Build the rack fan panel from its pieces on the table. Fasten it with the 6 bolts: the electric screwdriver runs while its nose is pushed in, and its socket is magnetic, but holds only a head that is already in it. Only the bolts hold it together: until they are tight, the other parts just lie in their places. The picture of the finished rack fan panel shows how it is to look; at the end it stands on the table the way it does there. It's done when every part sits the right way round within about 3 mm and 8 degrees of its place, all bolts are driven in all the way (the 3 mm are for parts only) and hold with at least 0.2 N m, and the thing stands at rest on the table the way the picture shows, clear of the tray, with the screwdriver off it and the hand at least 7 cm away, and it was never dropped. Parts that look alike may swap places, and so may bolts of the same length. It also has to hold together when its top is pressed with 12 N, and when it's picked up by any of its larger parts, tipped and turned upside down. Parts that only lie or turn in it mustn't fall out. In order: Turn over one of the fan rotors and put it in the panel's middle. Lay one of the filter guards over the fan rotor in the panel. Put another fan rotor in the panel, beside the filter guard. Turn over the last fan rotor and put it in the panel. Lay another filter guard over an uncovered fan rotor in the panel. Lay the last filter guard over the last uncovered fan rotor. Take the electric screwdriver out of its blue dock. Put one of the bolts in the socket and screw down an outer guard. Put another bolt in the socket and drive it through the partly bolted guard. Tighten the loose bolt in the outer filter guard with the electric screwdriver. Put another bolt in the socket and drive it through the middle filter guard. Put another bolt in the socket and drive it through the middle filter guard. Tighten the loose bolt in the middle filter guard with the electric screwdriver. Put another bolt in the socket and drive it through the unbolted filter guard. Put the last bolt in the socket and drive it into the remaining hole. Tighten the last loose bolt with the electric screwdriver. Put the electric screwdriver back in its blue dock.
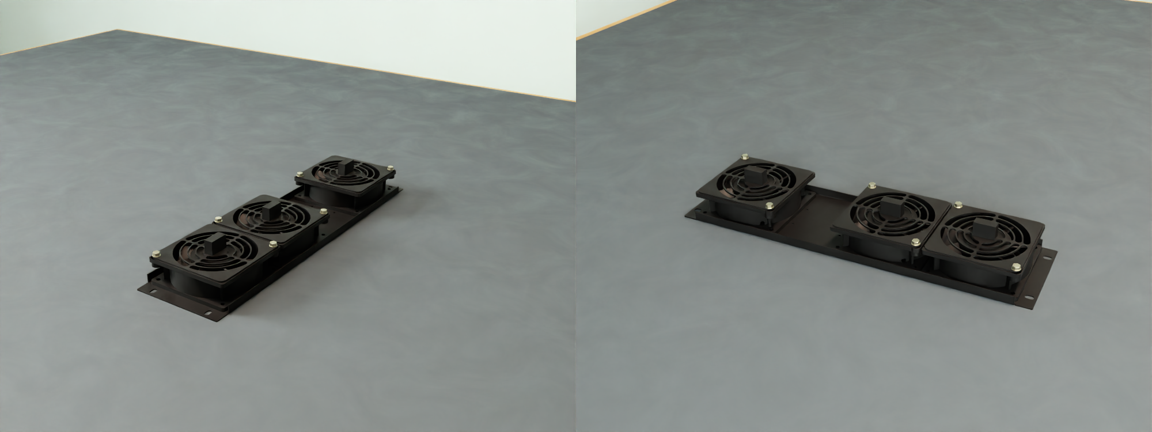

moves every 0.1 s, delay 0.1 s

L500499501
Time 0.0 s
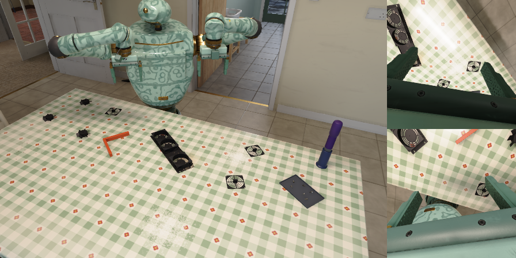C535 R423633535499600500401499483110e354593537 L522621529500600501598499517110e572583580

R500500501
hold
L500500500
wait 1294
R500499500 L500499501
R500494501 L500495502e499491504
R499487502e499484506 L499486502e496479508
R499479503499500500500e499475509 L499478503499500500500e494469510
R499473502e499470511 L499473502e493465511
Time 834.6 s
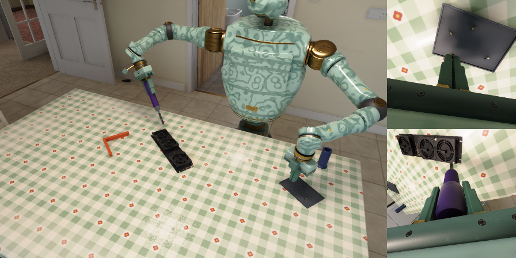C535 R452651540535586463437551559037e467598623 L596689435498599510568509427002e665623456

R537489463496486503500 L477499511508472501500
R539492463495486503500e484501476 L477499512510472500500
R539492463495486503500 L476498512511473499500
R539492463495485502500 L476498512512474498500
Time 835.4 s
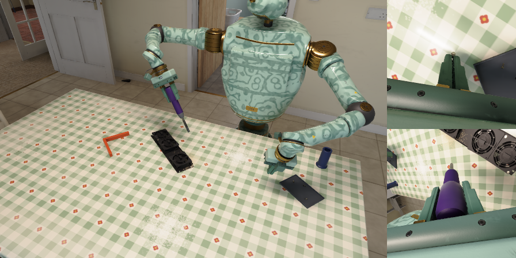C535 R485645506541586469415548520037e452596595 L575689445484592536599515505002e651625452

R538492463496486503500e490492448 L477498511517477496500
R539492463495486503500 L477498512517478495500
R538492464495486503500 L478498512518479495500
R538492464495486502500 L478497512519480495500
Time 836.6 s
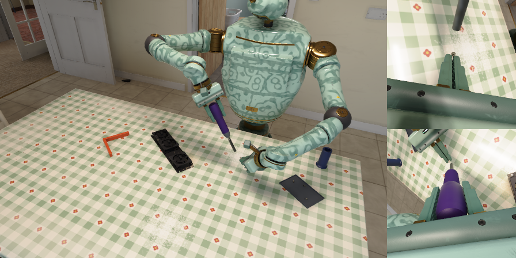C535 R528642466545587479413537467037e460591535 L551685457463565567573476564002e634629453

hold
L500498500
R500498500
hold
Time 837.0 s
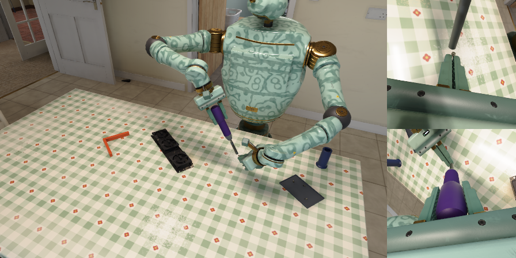C535 R528643465545587479413537467037e461591535 L551684457463564567573475564002e634629453

hold
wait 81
L499498500
L497496498
L496495498
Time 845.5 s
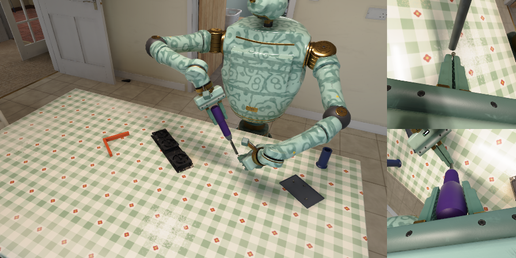C535 R528643465545587479413537467037e461591535 L550683457463564567573475564002e633629453

L497495499
L498496500
hold
hold
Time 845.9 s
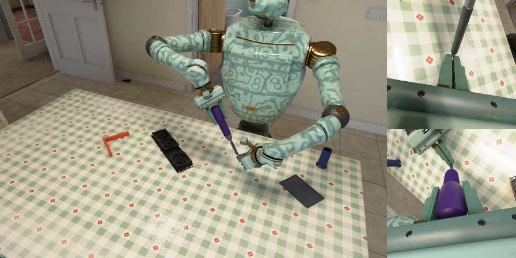C535 R528643465545587479413537467037e461591535 L549682456463564567573476564002e632628452

L500499501
L500498501
L500497500
L499498499
L499498500
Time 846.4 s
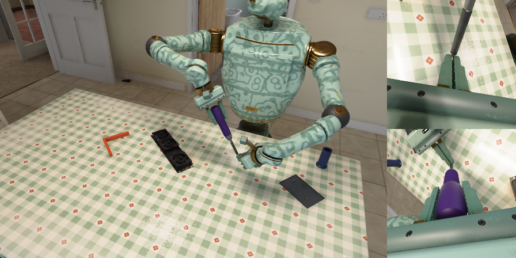C535 R528643465545587478413537467037e461591535 L549681456463565567573475564002e632628452

R500498501500499500500 L501498502
L501498503
R501499501 L499499501
hold
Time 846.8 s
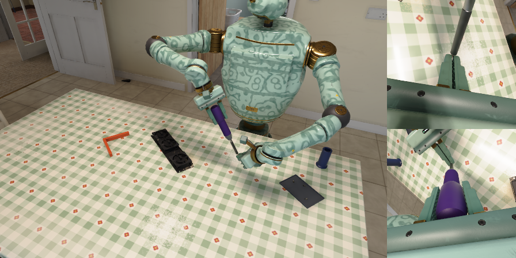C535 R528642465545587479413537467037e461591535 L549681456463565567573475564002e632628452

L500498500
R501499501500500499500
L500498502
hold
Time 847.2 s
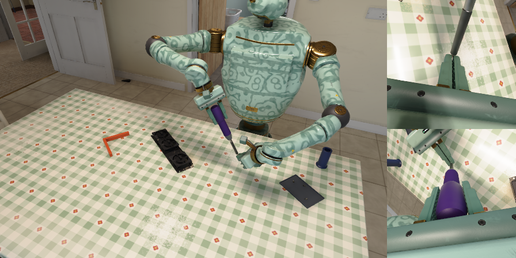C535 R528642465545587479413537467037e460591535 L549681456464565567573475564002e632627452

L499498501
R501499500501503499500
R501499501504509497500
R501499501507514496500
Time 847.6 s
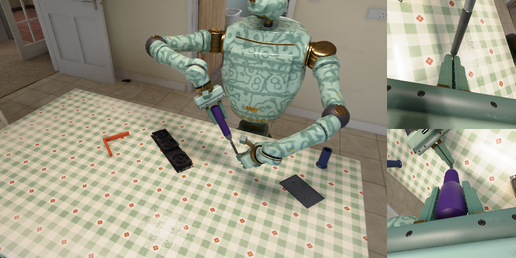C535 R528642465545587479412539473037e460591535 L549681456464565567573475564002e632627452

R501499501508516496500
R501499500508516496500
R501499500508516496500
R501498501508516496500
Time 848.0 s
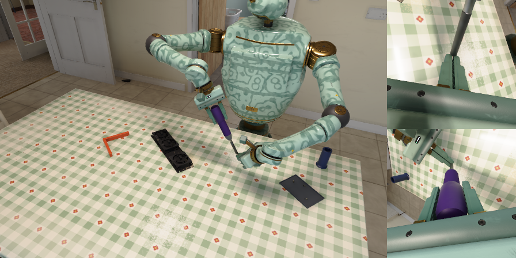C535 R528643466545587479411546501037e461589535 L549681456463565567573475564001e632627452

R501498501508516496500
R500498501508516495500
R500499500508516495500
R501499500508516496500
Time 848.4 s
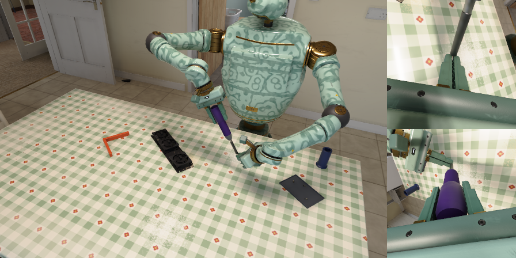C535 R528643466545587479419549531037e461587535 L549681456463565567573475564001e632627452

R501498501508515496500
R500498501508516496500
R500498501508516496500
R500499500507515496500e502492500
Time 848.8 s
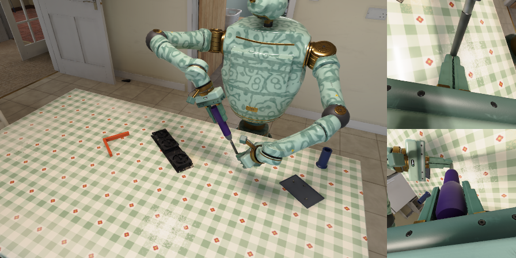C535 R528643466544587479430548553037e462584535 L549680456463564567573476564001e632627452

R501499500507515496500
R501498501508516496500
R500499501508517496500
R500498500504510497500 L500499500
